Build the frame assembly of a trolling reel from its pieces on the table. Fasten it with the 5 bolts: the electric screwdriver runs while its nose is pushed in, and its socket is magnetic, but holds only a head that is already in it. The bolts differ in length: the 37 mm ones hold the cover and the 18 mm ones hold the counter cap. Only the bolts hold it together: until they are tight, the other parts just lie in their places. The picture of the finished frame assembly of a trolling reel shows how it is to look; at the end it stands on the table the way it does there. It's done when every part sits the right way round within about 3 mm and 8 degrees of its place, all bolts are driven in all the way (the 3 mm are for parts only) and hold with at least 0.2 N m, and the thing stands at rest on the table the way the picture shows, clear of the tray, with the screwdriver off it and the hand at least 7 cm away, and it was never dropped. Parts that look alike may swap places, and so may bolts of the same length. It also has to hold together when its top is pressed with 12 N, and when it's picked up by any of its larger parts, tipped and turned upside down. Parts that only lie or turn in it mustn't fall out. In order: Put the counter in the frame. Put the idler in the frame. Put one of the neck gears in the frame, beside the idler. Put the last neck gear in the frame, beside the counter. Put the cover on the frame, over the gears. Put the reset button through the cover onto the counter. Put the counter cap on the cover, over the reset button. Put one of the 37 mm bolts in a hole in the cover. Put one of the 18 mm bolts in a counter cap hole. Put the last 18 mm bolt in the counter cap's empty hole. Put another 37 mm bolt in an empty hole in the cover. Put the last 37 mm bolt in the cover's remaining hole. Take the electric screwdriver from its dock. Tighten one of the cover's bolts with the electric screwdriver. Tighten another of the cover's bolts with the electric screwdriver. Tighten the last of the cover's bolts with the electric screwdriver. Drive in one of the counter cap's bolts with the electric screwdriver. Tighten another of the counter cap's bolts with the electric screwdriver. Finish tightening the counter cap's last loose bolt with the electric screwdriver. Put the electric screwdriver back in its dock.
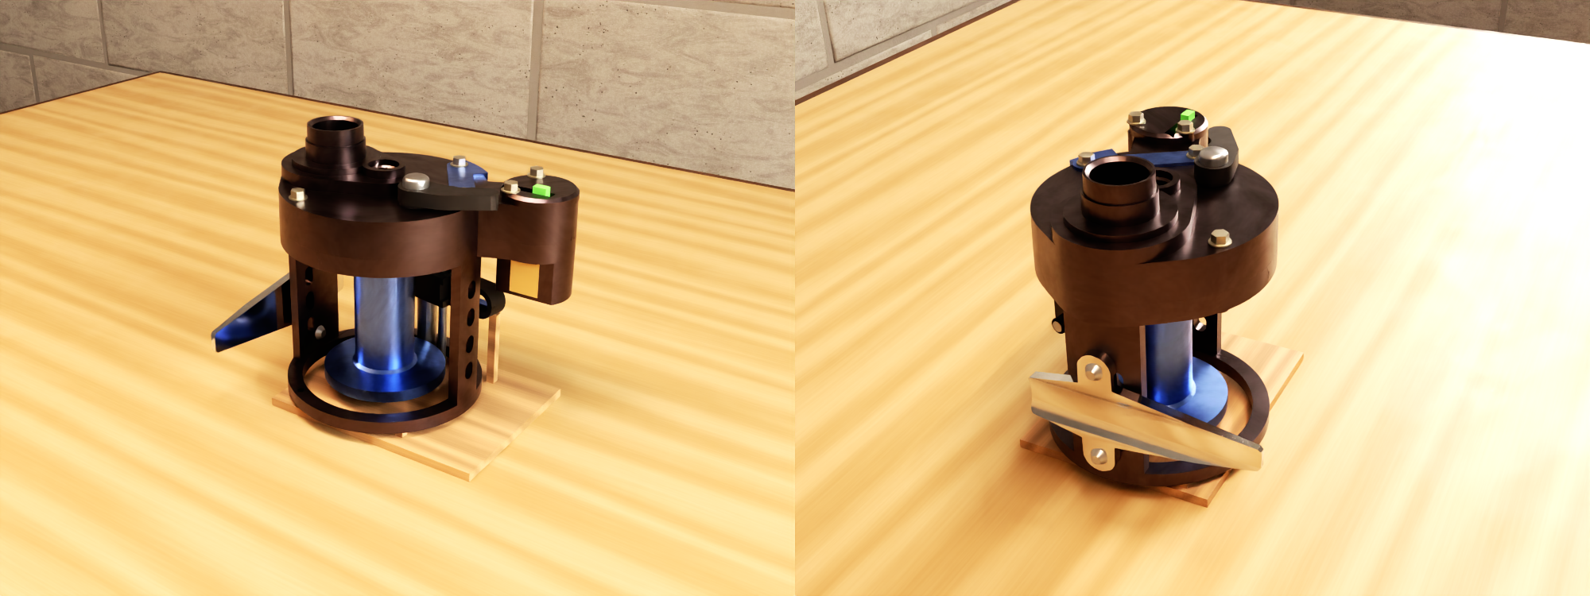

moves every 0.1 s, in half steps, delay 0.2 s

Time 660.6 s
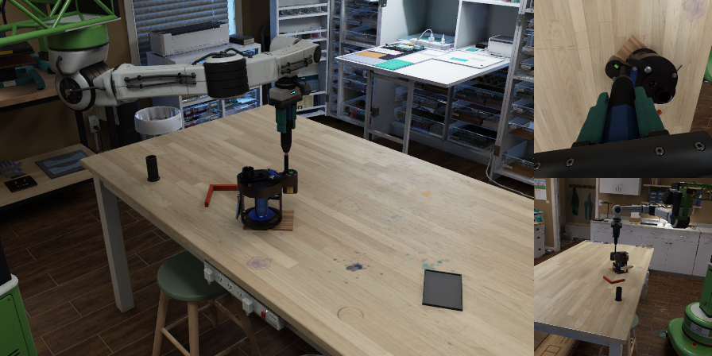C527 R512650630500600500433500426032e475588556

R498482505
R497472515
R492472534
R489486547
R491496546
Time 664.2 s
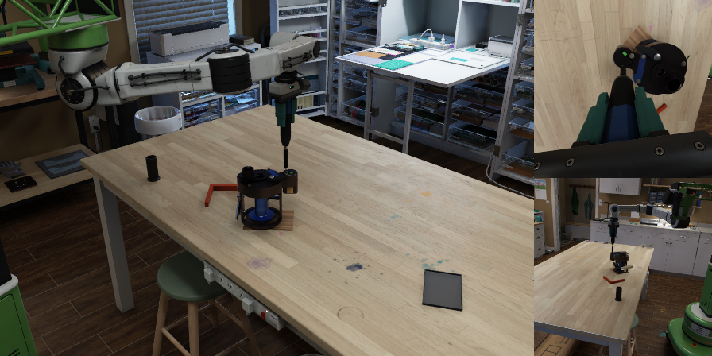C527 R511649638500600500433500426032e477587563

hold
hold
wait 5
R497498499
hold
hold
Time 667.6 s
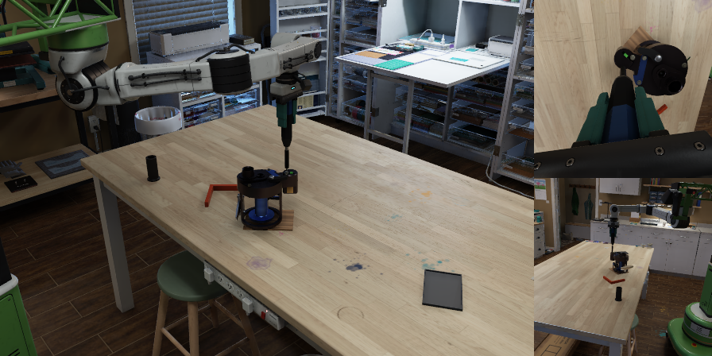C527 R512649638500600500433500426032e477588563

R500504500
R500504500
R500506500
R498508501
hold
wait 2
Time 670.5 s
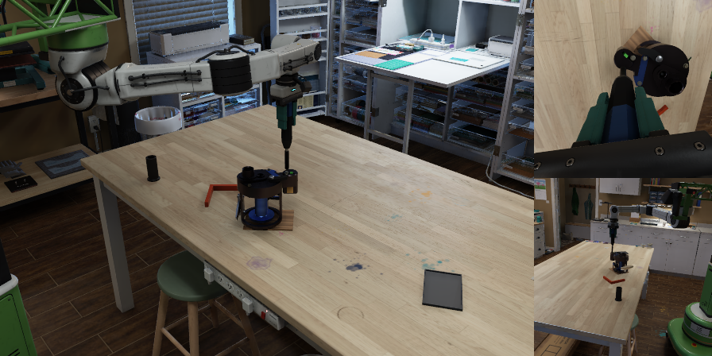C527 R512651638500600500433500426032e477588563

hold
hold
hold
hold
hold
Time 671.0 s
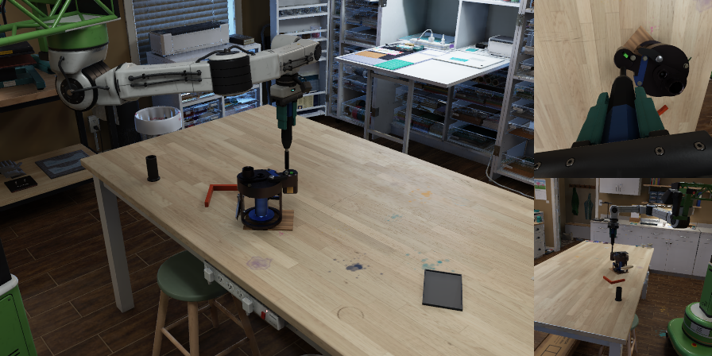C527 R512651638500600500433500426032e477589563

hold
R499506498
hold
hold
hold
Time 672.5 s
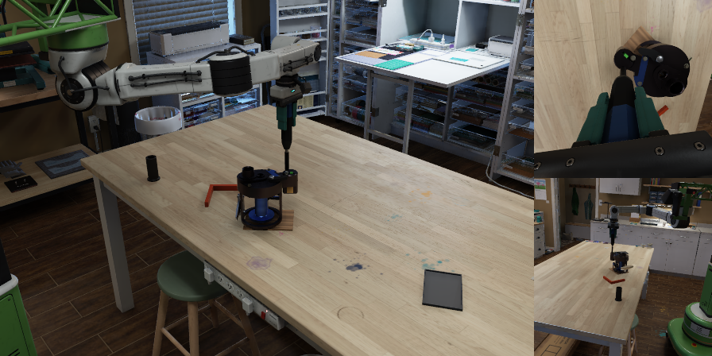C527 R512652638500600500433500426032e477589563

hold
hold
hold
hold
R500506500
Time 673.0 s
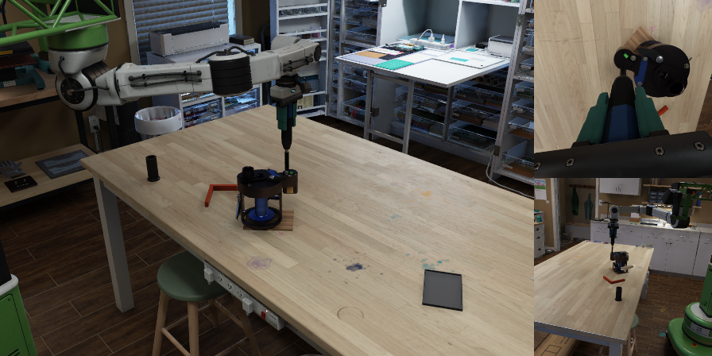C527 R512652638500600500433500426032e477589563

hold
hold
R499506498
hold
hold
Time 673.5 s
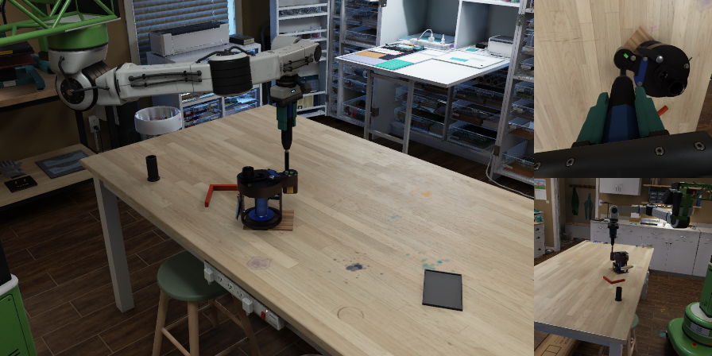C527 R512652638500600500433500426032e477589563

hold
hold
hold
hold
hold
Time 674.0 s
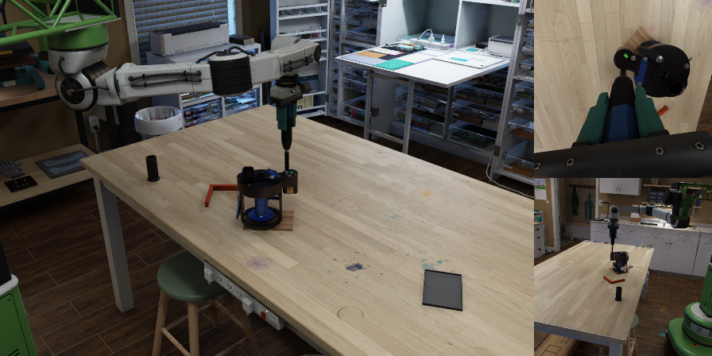C527 R512652638500600500433500426032e477589563

hold
hold
R500504500
R500502500
R498496501
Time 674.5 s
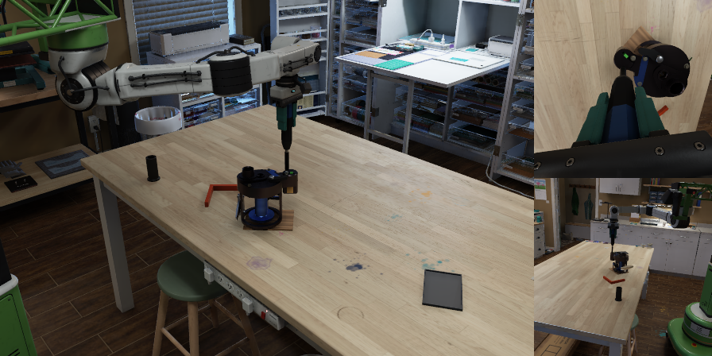C527 R512652638500600500433500426032e477589563

R499486498
R500474496
R499466482
R497470465
R497488461
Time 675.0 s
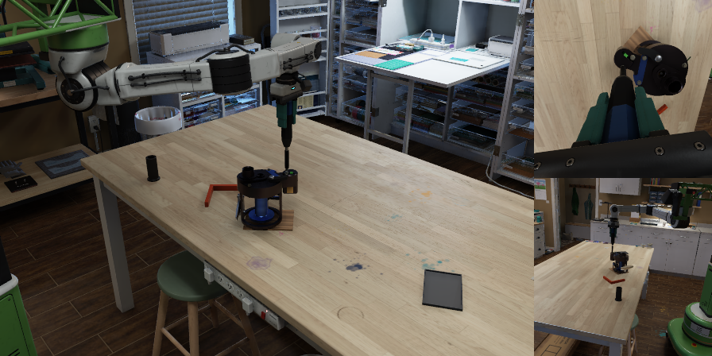C527 R512648637500600500433500426032e477588563

R496502468
R497506481
hold
hold
hold
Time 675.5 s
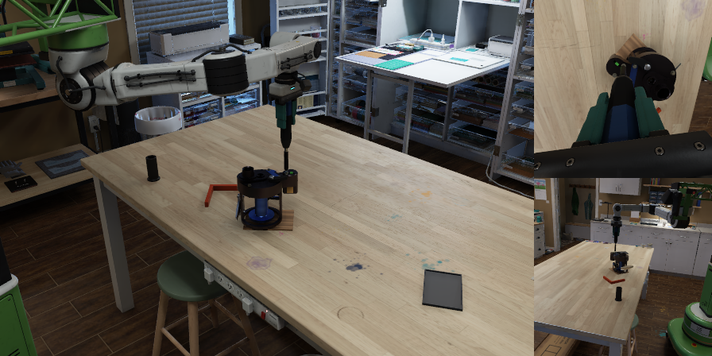C527 R511647630500600500433500426032e475586556

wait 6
R499498498
R499502498
R499506498
R499510498
R501508497
R502506499
R500504500
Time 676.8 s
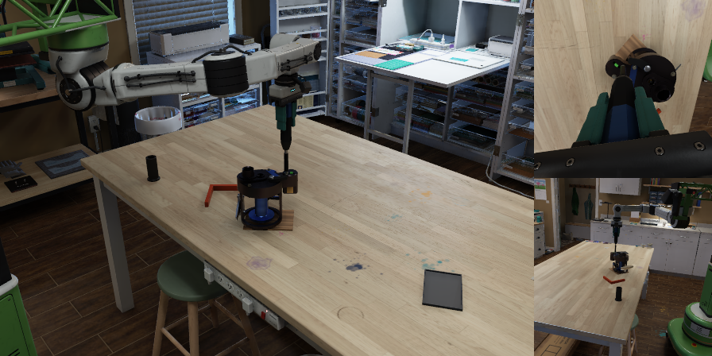C527 R511649630500600500433500426032e475587556

R500504500
R500504500
R500506500
R499506498
R499506498
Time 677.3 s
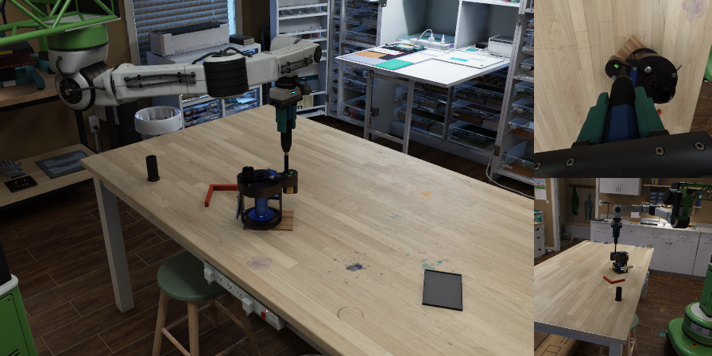C527 R512650630500600500433500426032e475588556

R499506498
hold
hold
hold
hold
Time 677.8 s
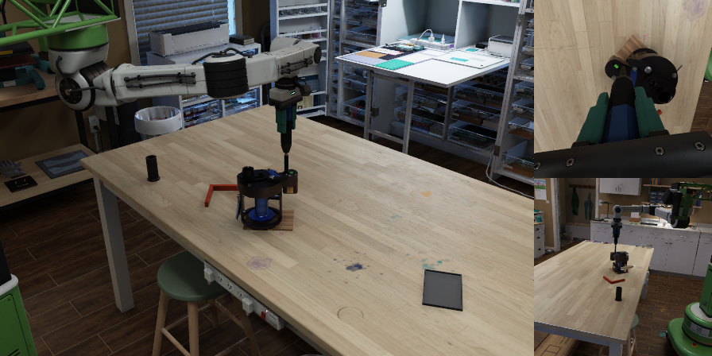C527 R512651630500600500433500426032e475588555

hold
hold
R500504500
hold
hold
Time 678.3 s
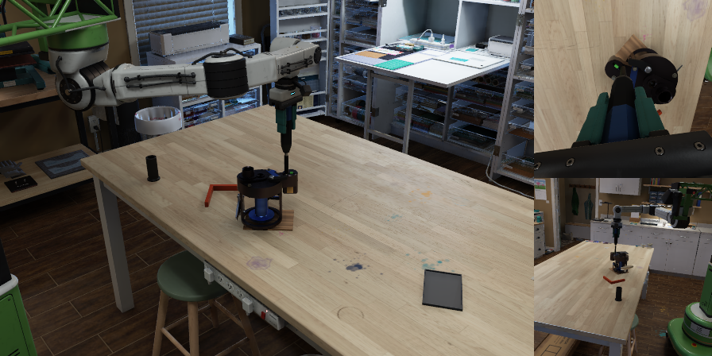C527 R512651630500600500433500426032e475588555

R499504498
hold
R499506498
R499508498
R500508500
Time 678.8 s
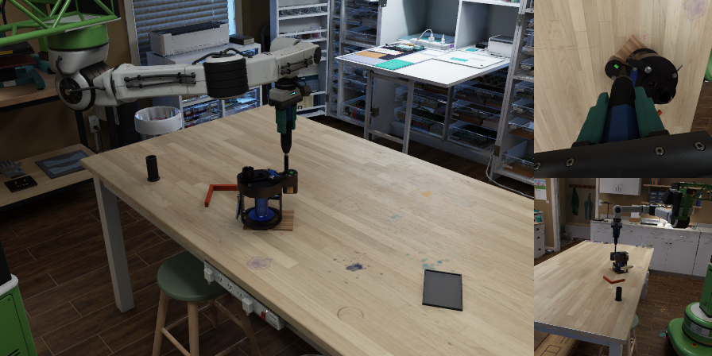C527 R512651630500600500433500426032e475588555

hold
hold
hold
hold
R499506498
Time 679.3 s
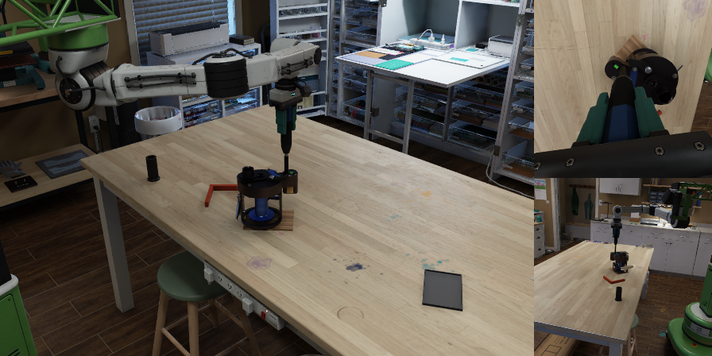C527 R512651630500600500433500426032e475588556

hold
hold
hold
hold
hold
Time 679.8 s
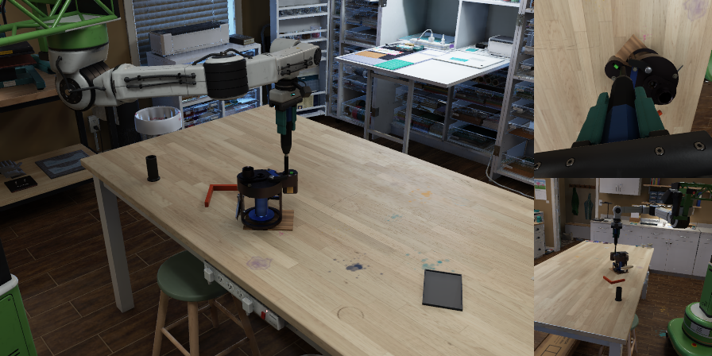C527 R512652630500600500433500426032e475588555

R499506498
hold
hold
R500506500
hold
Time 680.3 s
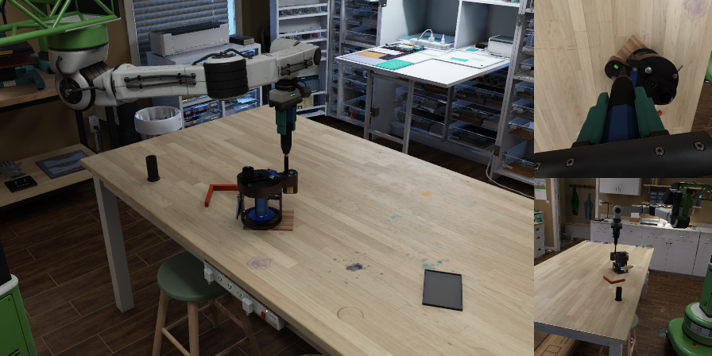C527 R511652630500600500433500426032e475588555

hold
hold
hold
hold
hold
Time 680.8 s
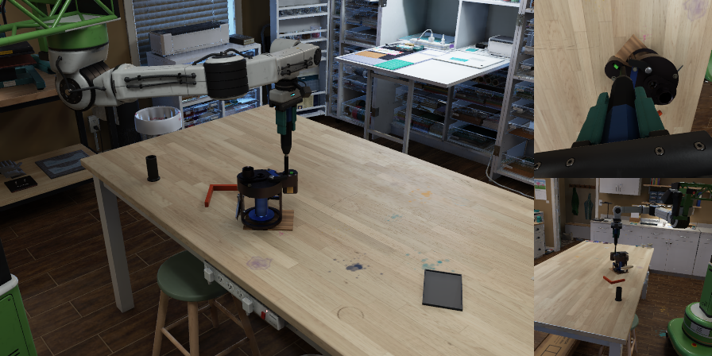C527 R512652630500600500433500426032e475588556

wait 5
R499504498
R499502498
R499496498
R500490500
R500484500
R500476500
R500474500
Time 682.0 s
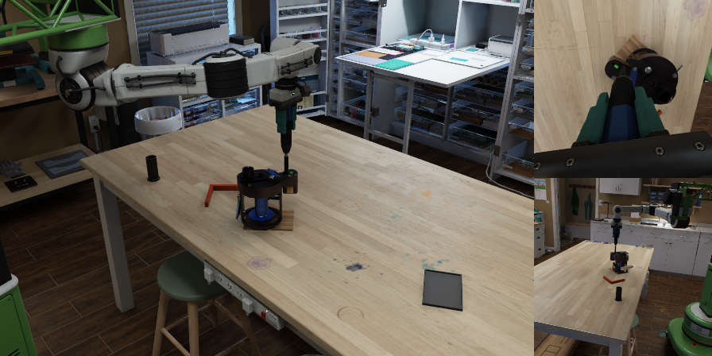C527 R512651630500600500433500426032e475588555

R500486500
hold
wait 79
R500494500
R500488500
R498478501
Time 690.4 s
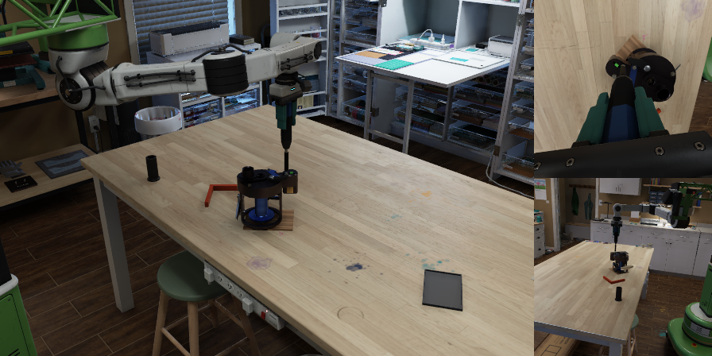C527 R512648630500600500433500426032e475586556

R493468504500498500500
R482462510500494500500
R467462518500490500500
R450468530500484500500
R435476540500480500500
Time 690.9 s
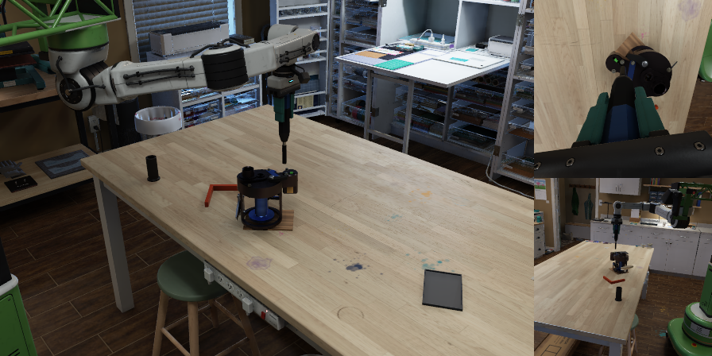C527 R509641631500600500435500424032e475583556

R422484550500476500500
R414492555500472500500
R410494557501470502500
R412496556501470502500
R413498553500472500500e508504548
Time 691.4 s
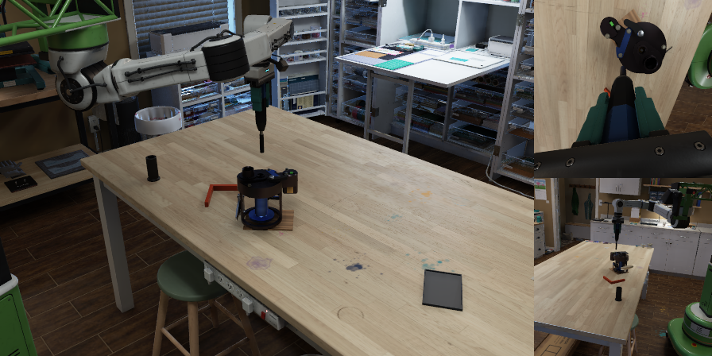C527 R491637643501600500452500412032e475579561

R410502552500472500500
R411508554500472500500
R412512556500472500500
R412518556500472500500
R413520553501472502500
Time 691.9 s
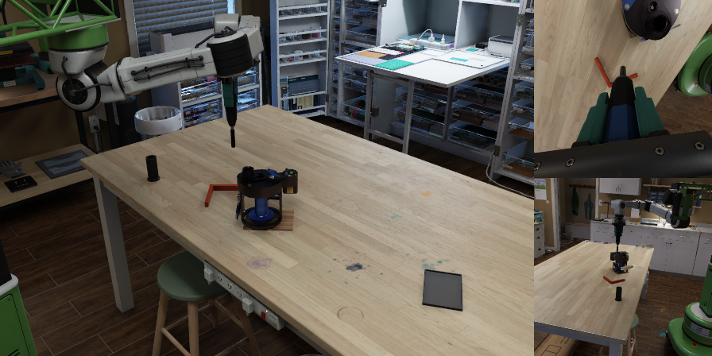C527 R468639657501600500476500403032e477580573

R412522551501470502500
R412524551500472500500
R412522551500472500500
R414520552500472500500
R414520555500472500500
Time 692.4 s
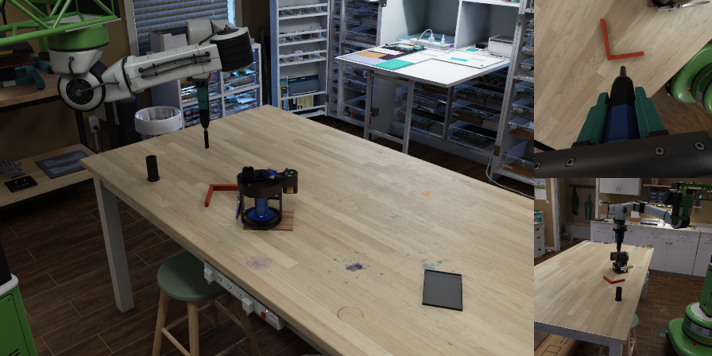C527 R445645671500600500502500400032e477582593

R413522557500472500500
R412524556501472502500
R413524553501472502500e466526587
R413522553500472500500
R413522553500472500500
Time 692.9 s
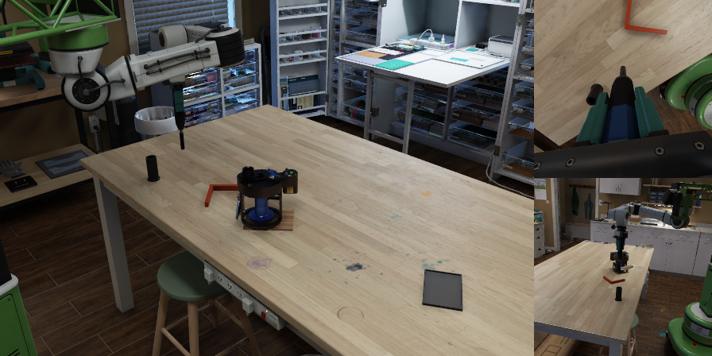C527 R422652685500600500527500404032e471585616

R414520552500472500500
R414520552500472500500
R420518549502474499500
R431518540503478501500
R447512532501482502500
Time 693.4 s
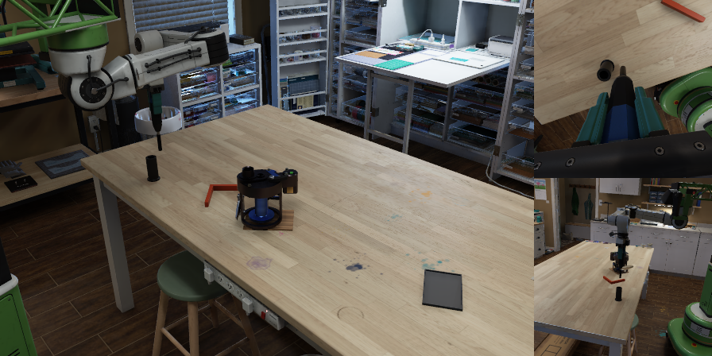C527 R400658699500600499550499414032e458591639

R458508523500486500500
R472504515500492500500
hold
hold
hold
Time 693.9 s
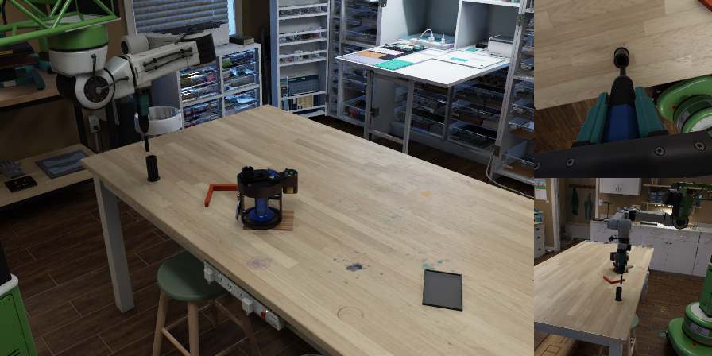C527 R388662706500600499561499421032e448593650

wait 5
R500498500
R504504503
R507514505
R508528507
R508542507
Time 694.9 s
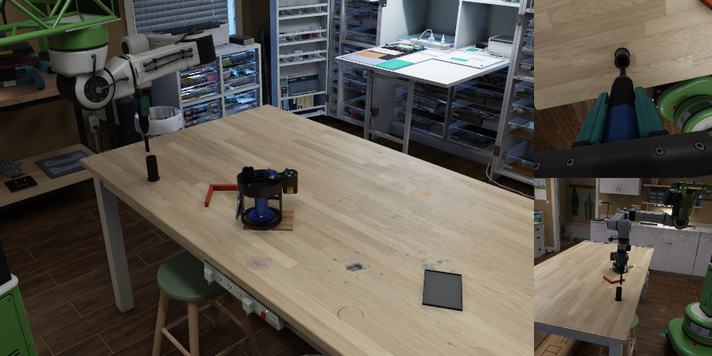C527 R389663706500600500561500421032e448594650

R506552503502498499500
R503556501
R503554501
R502548499
R502542499
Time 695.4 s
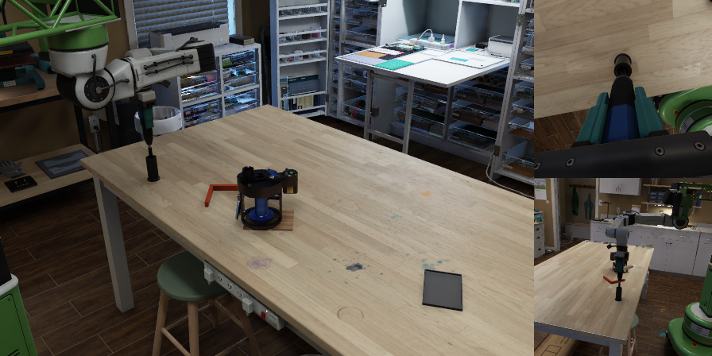C527 R390675707500600500562500421032e448600650

R499536498
R500526500
R500518500
hold
hold
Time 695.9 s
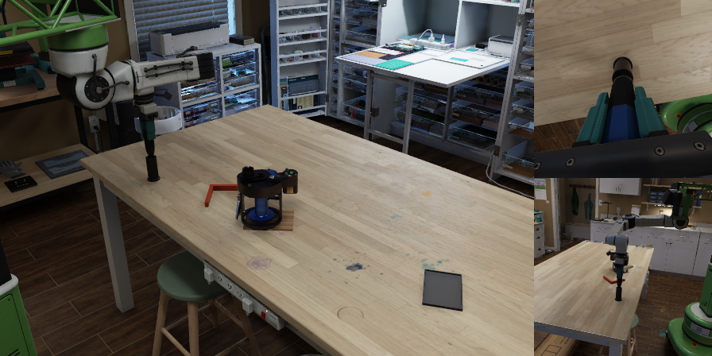C527 R391686707500600500562500421032e447607650

R500496500
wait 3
R499498498
R500502500
R500506500
R500506500
R499506498
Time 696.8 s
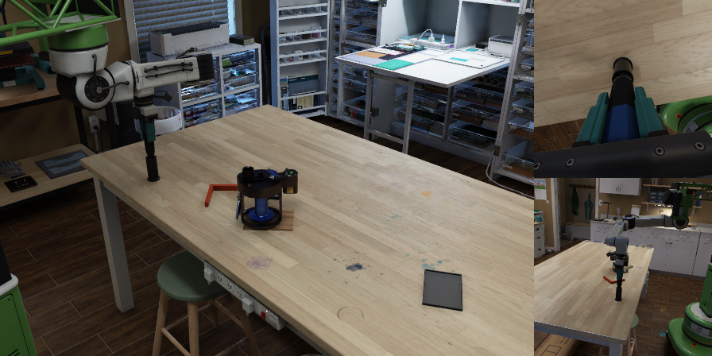C527 R390687707500600500562500421032e447608650

R500506500
R500506500
R500506500
R500496500500500500500
hold
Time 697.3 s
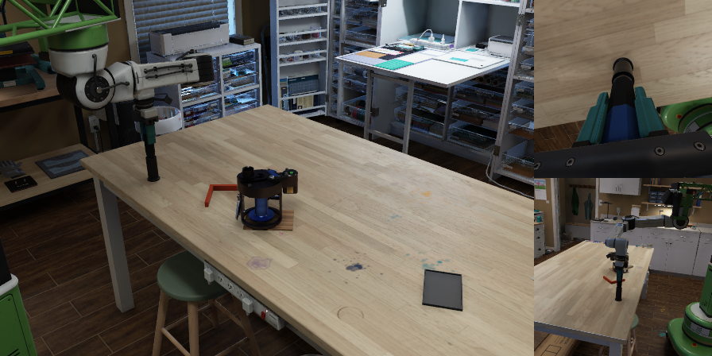C527 R390689707500600500562500421032e446609651

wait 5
R500500500500500500516
hold
hold
hold
hold
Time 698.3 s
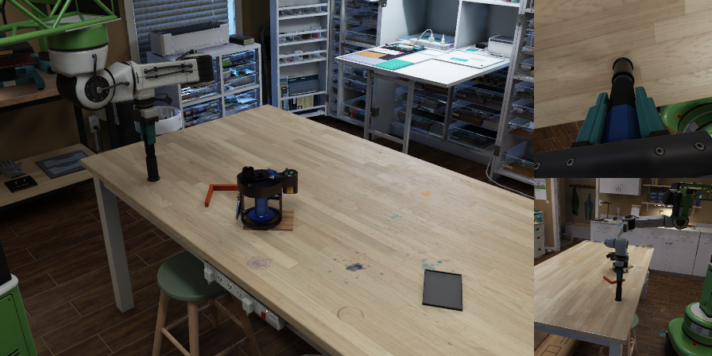C527 R390689707500600500562500421038e446609651

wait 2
R499496498
R499490498
R501476497
R501462497
R500444500
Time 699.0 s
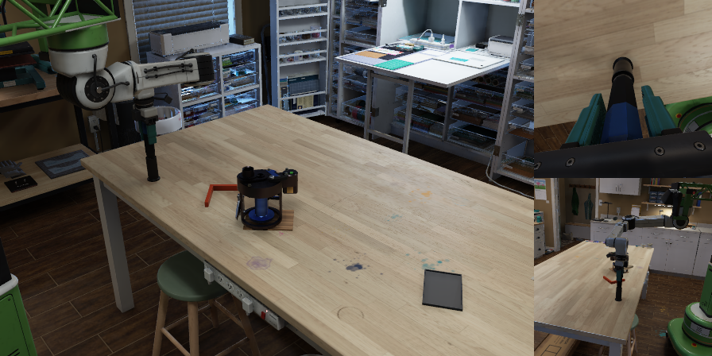C527 R390688707500600500562500421048e446609651

R499432503
R499424503
R499422503
R500432500
R502448499
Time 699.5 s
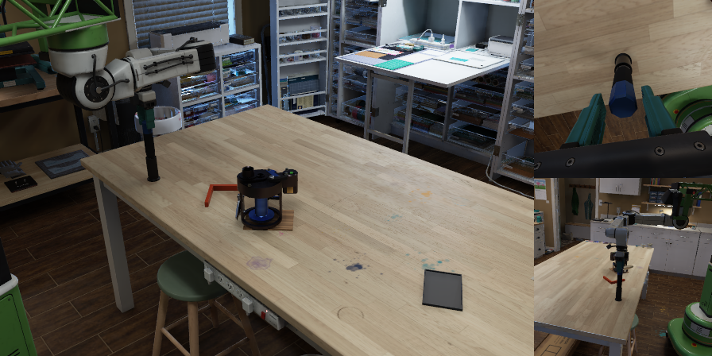C527 R390672707500600500562500421048e448600650

R502472499
hold
hold
hold
hold
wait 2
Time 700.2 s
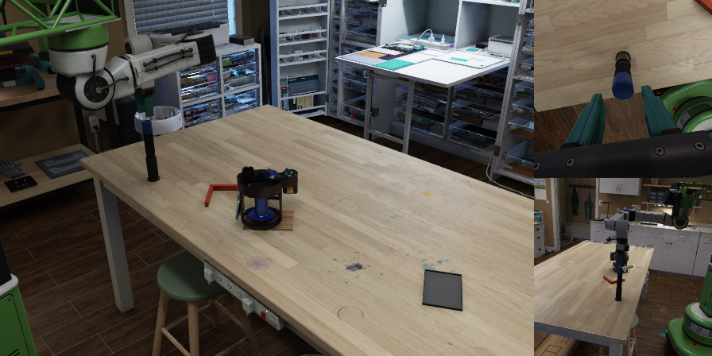C527 R391663708500600500562500421048e448594649

hold
hold
R499498498
hold
hold
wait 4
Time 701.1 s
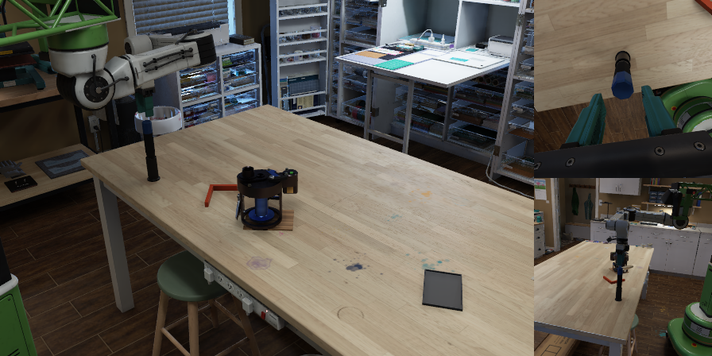C527 R390663707500600500562500421048e448594649

hold
hold
hold
hold
hold
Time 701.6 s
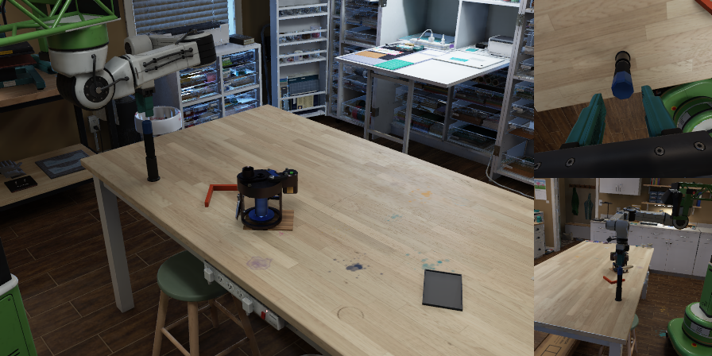C527 R390663707500600500562500421048e448594649

done
